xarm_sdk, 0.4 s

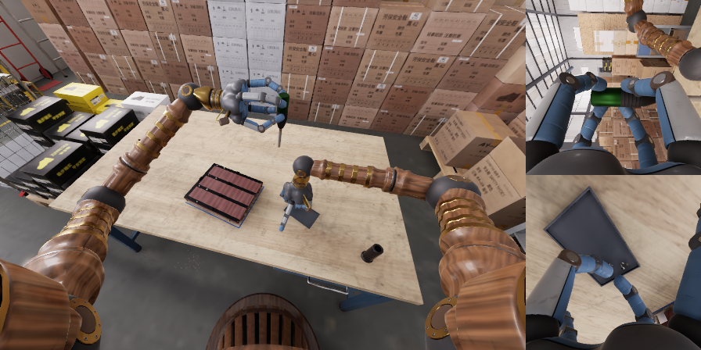R 591 -153 30, 1 0 -100, 49 87 0, 10, tips 0 -15 163, 146 0 158, 0 15 163, -144 0 159. L 637 -55 527, -18 -98 -1, -71 14 -69, 39, tips 0 31 176, 30 2 177, -1 -28 176, -28 -2 176. Base. Head 0 50. Camera 115 0 835, 64 0 -77, 0 -100 0
right.set_servo_cartesian([590.6, -152.5, 30.0, -180.0, 0.4, 150.5])
right.set_gripper_position(44)
right.move_thumb(0.0, -14.6, 162.7)
right.move_index(145.6, 0.2, 157.8)
right.move_middle(-0.2, 15.1, 162.6)
right.move_ring(-144.1, 0.2, 159.4)
left.set_servo_cartesian([636.6, -54.7, 527.0, -90.9, -46.0, 170.4])
left.set_gripper_position(168)
left.move_thumb(0.0, 30.6, 176.4)
left.move_index(30.1, 1.9, 176.6)
left.move_middle(-1.1, -27.5, 176.5)
left.move_ring(-27.9, -2.0, 176.5)
base.move(0.0, 0.0, 0.0)
head.move(0.0, 50.1)

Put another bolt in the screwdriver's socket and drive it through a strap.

right.set_servo_cartesian([591.5, -149.5, 34.9, -179.9, 0.3, 180.4])
right.move_thumb(0.0, -14.4, 162.9)
right.move_index(145.7, 0.2, 157.7)
right.move_middle(-0.2, 14.5, 163.2)
right.move_ring(-146.4, 0.2, 157.8)
left.set_servo_cartesian([636.3, -54.4, 527.8, -90.9, -46.0, 170.3])
left.set_gripper_position(103)
left.move_thumb(-3.0, 9.6, 164.4)
left.move_index(-1.3, -18.3, 156.1)
left.move_middle(17.4, 3.8, 155.5)
left.move_ring(1.6, 17.5, 157.3)
head.move(-0.1, 50.2)
